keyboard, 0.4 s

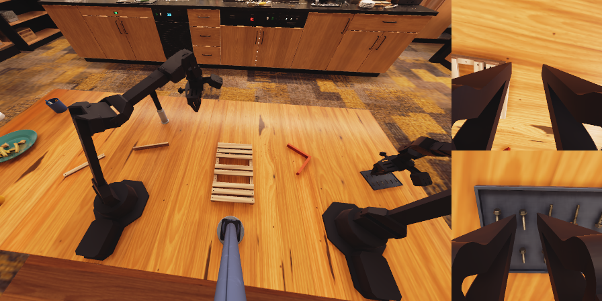R 700 632 327, 0 100 1, 97 0 24, 17. L -125 425 539, 0 100 0, -3 0 100, 25. Camera 659, 0 81 59, 100 0 0

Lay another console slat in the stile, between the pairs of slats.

L> a79 r5 w49 q4 z15
